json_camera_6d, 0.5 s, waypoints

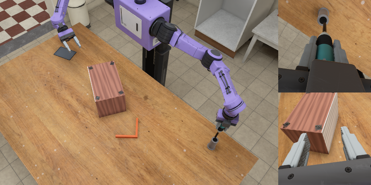R -407 -281 1542, 54 83 -11, -81 48 -34, 60. L 420 175 1251, 0 58 81, -96 -24 16, 31. Base. Camera 2122, 0 -59 -81
{"right": {"position": [-0.407, -0.281, 1.542], "rotation": [0.231, -0.276, -0.933, -0.810, 0.476, -0.342], "gripper": 0.060}, "left": {"position": [0.420, 0.175, 1.251], "rotation": [-0.288, 0.779, -0.557, -0.958, -0.236, 0.165], "gripper": 0.031}, "base": [0.000, 0.000, 0.000]}

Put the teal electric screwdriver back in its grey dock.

{"right": {"position": [-0.407, -0.281, 1.543], "rotation": [0.232, -0.275, -0.933, -0.809, 0.478, -0.342], "gripper": 0.060}, "left": {"position": [0.426, 0.182, 1.253], "rotation": [-0.266, 0.781, -0.565, -0.964, -0.213, 0.159], "gripper": 0.000}, "base": [0.000, 0.000, 0.000]}
